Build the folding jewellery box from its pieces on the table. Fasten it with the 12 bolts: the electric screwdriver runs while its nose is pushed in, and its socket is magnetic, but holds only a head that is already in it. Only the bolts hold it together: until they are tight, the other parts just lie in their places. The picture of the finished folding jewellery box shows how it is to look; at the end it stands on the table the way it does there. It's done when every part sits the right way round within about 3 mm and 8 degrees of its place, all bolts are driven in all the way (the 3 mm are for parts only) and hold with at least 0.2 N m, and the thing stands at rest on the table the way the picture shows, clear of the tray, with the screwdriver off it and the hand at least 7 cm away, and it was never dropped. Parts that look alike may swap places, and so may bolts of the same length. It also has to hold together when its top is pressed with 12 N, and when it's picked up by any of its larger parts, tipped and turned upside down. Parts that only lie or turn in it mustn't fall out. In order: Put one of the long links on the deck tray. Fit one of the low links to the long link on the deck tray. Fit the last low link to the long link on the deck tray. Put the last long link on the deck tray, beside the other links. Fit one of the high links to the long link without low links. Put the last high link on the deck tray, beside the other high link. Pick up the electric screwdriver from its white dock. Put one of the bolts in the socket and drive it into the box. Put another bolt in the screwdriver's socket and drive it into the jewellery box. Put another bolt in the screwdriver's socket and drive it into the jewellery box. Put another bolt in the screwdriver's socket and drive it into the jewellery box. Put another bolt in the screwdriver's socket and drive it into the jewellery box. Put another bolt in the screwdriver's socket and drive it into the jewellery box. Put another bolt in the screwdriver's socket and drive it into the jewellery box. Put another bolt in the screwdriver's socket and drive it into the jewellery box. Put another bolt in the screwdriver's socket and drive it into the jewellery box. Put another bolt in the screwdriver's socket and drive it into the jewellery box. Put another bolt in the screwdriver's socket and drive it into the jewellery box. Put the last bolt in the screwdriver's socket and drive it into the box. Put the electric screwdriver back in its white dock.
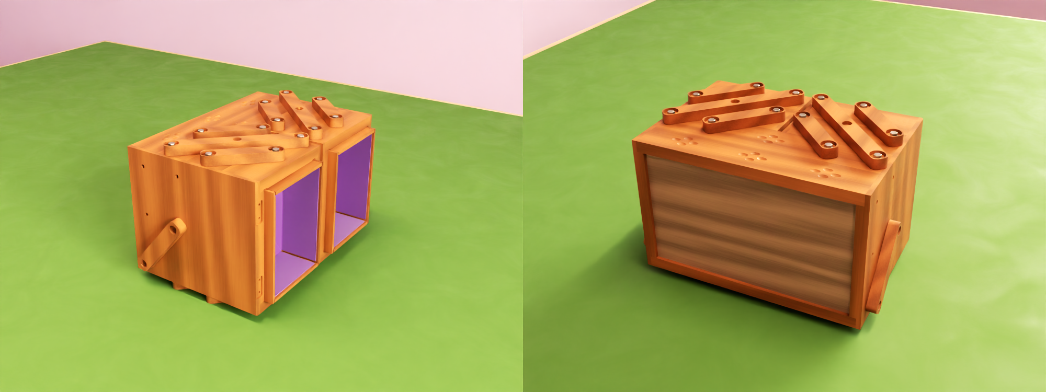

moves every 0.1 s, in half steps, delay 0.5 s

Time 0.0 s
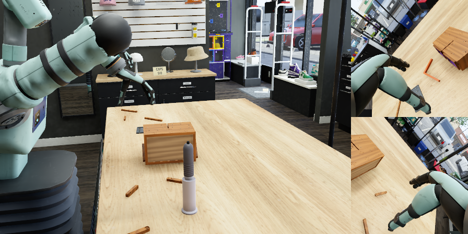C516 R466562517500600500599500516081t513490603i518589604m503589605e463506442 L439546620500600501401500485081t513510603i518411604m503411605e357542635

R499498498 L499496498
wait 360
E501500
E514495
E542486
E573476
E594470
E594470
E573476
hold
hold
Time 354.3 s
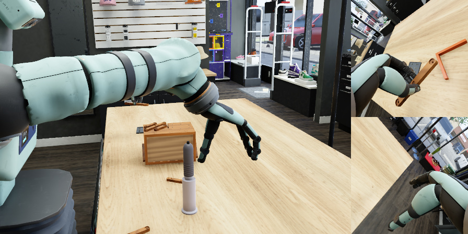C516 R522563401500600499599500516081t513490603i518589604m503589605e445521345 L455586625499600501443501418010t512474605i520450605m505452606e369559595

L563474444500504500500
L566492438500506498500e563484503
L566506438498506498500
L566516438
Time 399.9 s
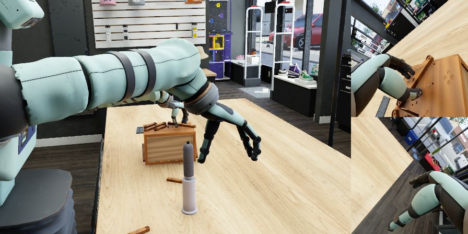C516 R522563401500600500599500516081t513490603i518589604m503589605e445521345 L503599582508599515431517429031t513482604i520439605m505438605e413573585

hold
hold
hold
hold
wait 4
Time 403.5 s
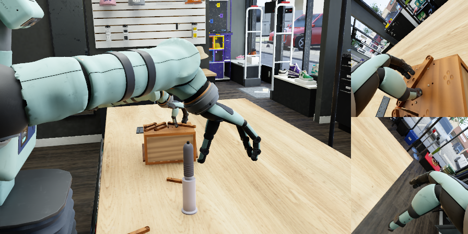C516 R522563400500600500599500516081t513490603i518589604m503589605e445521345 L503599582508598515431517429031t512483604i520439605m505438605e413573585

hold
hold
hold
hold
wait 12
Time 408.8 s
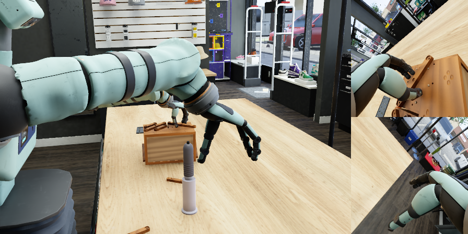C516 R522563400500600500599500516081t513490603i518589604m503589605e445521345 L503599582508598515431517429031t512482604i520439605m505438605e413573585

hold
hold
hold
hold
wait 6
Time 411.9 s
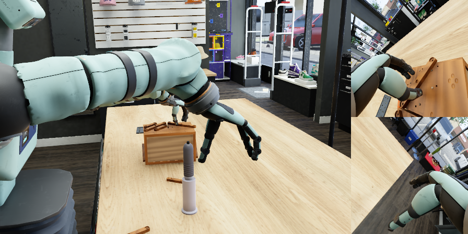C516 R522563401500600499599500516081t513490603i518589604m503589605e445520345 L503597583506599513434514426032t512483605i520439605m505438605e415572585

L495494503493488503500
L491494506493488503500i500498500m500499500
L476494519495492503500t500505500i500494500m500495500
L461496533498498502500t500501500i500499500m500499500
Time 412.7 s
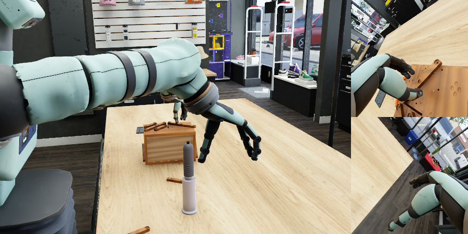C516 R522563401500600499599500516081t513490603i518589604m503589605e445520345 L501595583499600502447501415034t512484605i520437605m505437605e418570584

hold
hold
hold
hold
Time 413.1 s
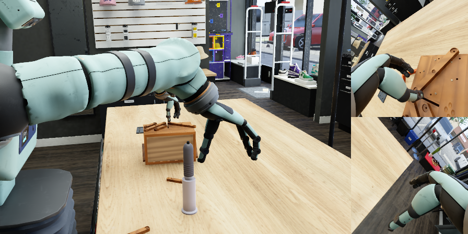C516 R521563401500600499599500516081t513490603i518589604m503589605e445520345 L494595590499600502448501415045t512489605i520431605m505431605e411569588

hold
hold
hold
hold
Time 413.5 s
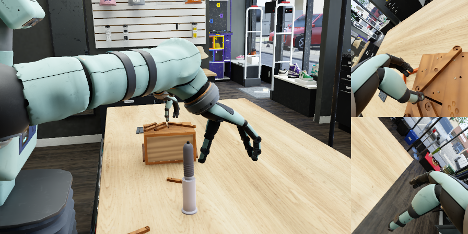C516 R522563401500600499599500516081t513490603i518589604m503589605e445521345 L494595590499600502448501415047t512491605i520431605m505431605e411569588

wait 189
L503496496500498500500t501498500i500501500m500501500
L513498488500496500500t501490499i500505500m500505499
L526498481500494500500t501482497i499508499m500508498
L538498473500490500500t502475494i499513498m500512497
L538502473500490498500t501481495i499511498m500510498
L526508481500494498500t501483495i499511498m499511498
L510512490500496500500t499514504i501497501m500497502
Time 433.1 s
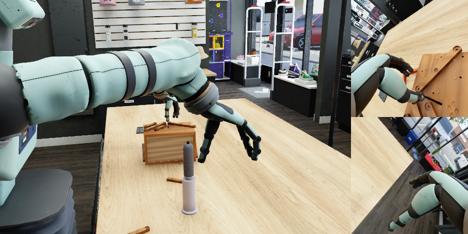C516 R522563401500600499599500516081t513490603i518589604m503589605e445520345 L495595589499600501449501414046t513490605i520431605m505431605e413569587

L501512496i501494502m500495503
L498510500
L498508500
L498504500
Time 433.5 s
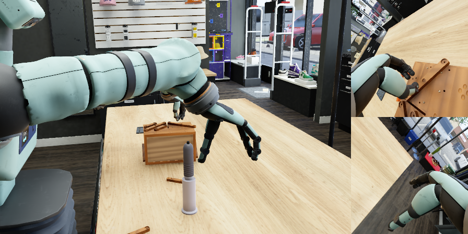C516 R522563401500600499599500516081t513490603i518589604m503589605e445521345 L503596584499600501454501411009t514466600i519444603m505444603e422571581

hold
hold
hold
hold
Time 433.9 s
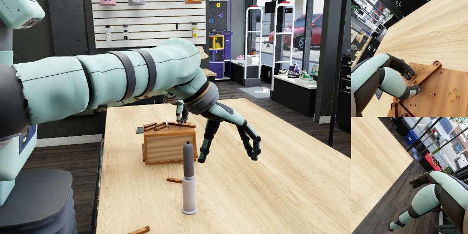C516 R522563401500600499599500516081t513490603i518589604m503589605e445520345 L504599583499600501455501411027t513480604i520440605m505440605e422572581

hold
hold
Lt500501500m500499500
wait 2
L496498499
hold
L498498500
Lt500496500i500504500m500505500
L498498500
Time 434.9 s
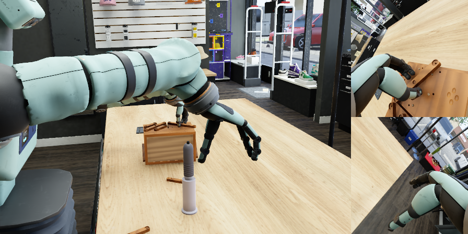C516 R522563401500600499599500516081t513490603i518589604m503589605e445520345 L504600583499600501455501411030t513482604i520440605m505439605e422572581

Lt500496500i500504500m500505500
Lt500496500i500504500m500501500
Li500504500m500499500
L498500500t500497500i500504500
Lt500497500i500505500
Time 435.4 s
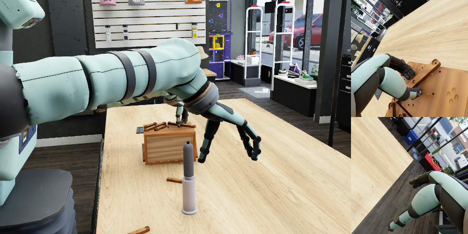C516 R522563401500600499599500516081t513490603i518589604m503589605e445520345 L504600583499600501455501411024t513480604i520443605m505443605e422572581

L498498500t500497500i500499500
Lt500497500i500498500
Lt500496500
hold
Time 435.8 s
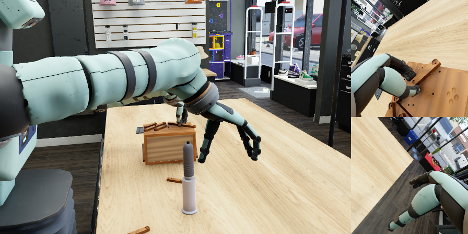C516 R522563401500600499599500516081t513490603i518589604m503589605e445520345 L504600583499600501455501411018t513476604i520447605m505444605e422573580

Lt500496500
Lt499496500
hold
Lt500497500
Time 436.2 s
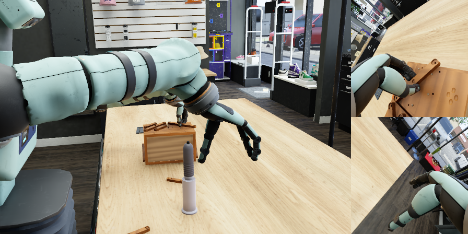C516 R522563401500600499599500516081t513490603i518589604m503589605e445521345 L504600583499600501455501411015t513473604i520447605m505443605e422572580

Lt500496500
hold
Lt500496500
Lt500498499i500502499m500502499
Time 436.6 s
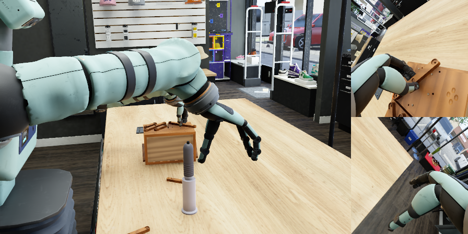C516 R522563401500600499599500516081t513490603i518589604m503589605e445521345 L504600583499600501455501411012t513469604i520446605m505443605e422572580

Lt500496498i500504499m500504499e505524487
hold
hold
hold
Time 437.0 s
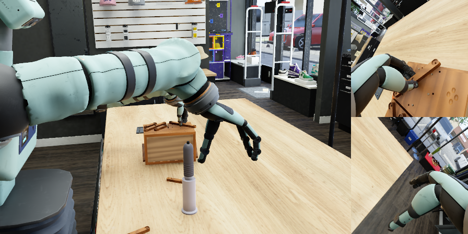C516 R522563401500600499599500516081t513490603i518589604m503589605e445521345 L504600583499600501455501411008t513465604i520446605m505443605e422572580

hold
hold
hold
L498496500
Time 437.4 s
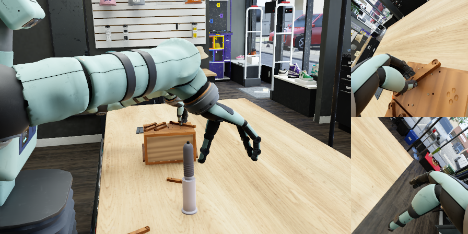C516 R522563401500600499599500516081t513490603i518589604m503589605e445521345 L504600583499600501455501411005t512464603i520448605m505445605e422575579

hold
hold
hold
hold
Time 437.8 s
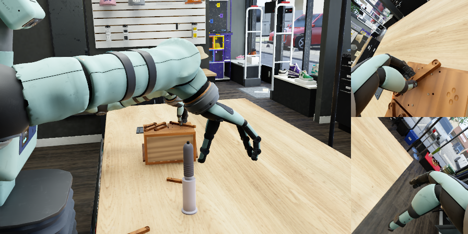C516 R522563401500600499599500516081t513490603i518589604m503589605e445521345 L504600583499600501455501411005t512464603i520448605m505446605e422575579

hold
hold
hold
hold
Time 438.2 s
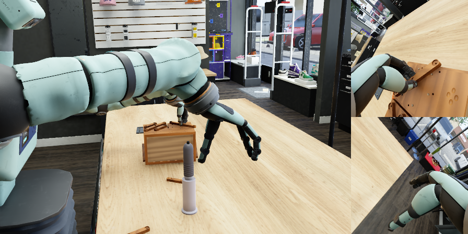C516 R522563401500600499599500516081t513490603i518589604m503589605e445521345 L504600583499600501455501411005t512464603i520448605m505446605e422575579

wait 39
Lt501497499
hold
hold
hold
hold
hold
hold
hold
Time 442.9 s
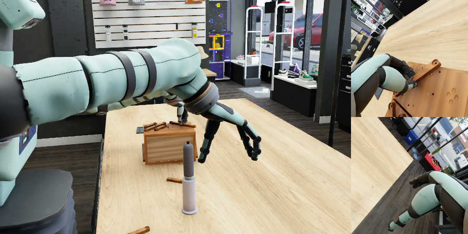C516 R522563401500600499599500516081t513490603i518589604m503589605e445521345 L504600583499600501455501411005t512464603i520448605m505446605e422575579

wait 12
Lt500497499
hold
hold
hold
hold
hold
hold
hold
hold
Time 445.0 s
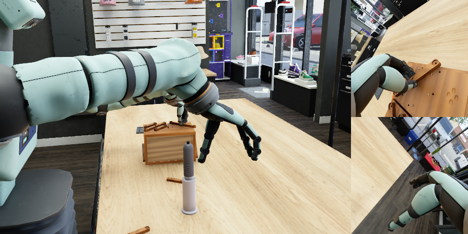C516 R522563401500600499599500516081t513490603i518589604m503589605e445521345 L504600583499600501455501411004t512464603i520448605m505446605e422575579

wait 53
Lt501497500
hold
Lt501497499
hold
hold
hold
hold
hold
hold
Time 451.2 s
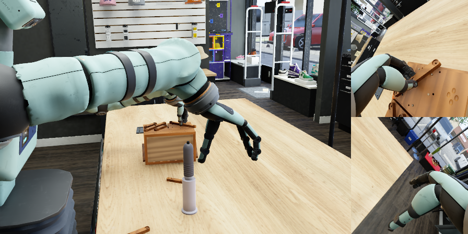C516 R522563401500600499599500516081t513490603i518589604m503589605e445521345 L504600583499600501455501411004t512464604i520448605m505446605e422575579

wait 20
Lt500498500
hold
hold
Lt500497499
hold
hold
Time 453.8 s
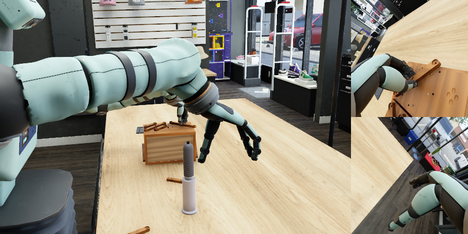C516 R522563401500600499599500516081t513490603i518589604m503589605e445521345 L504600583499600501455501411004t512464604i520448605m505446605e422575579

hold
Lm500502499
hold
hold
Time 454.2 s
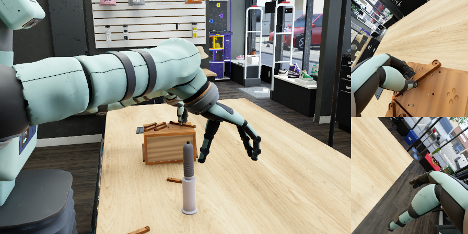C516 R522563401500600499599500516081t513490603i518589604m503589605e445521345 L504600583499600501455501411005t512464604i520448605m505446605e422575579

Lt501497499m500502500
hold
hold
hold
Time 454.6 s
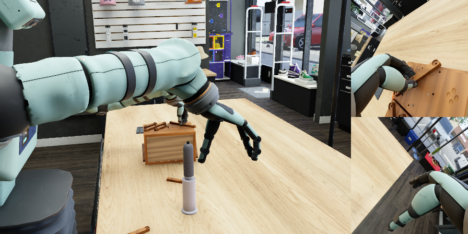C516 R522563401500600499599500516081t513490603i518589604m503589605e445521345 L504600583499600501455501411005t512464604i520448605m505446605e422575579

hold
hold
hold
hold
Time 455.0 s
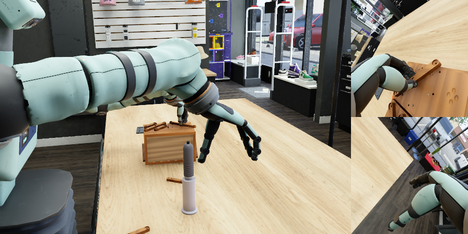C516 R522563401500600499599500516081t513490603i518589604m503589605e445521345 L504600583499600501455501411004t512464604i520448605m506446605e422575579

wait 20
Lm500502499
hold
hold
hold
L496496499t500497499
L496492499
L498488500
L496488499498502498500
L496490499498504500500
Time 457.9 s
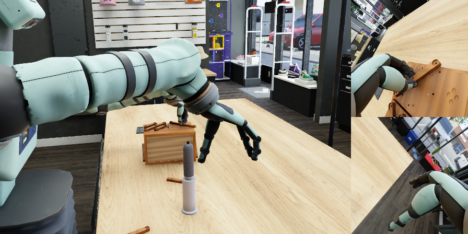C516 R522563401500600499599500516081t513490603i518589604m503589605e445521345 L504600583499600501455501411004t512464604i520448605m506446605e422575579

L494494499500506500500
L494496499500506500500
L496498497500506500500
L496496497500506500500
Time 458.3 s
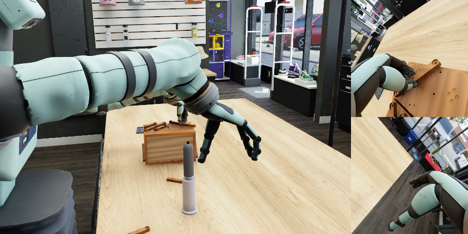C516 R522563401500600499599500516081t513490603i518589604m503589605e445521345 L504599583499600501455501411004t512464604i520448605m506446605e423575579

L494496499500506500500
L494496499500506500500
L494496499500506500500
L496498499500506500500
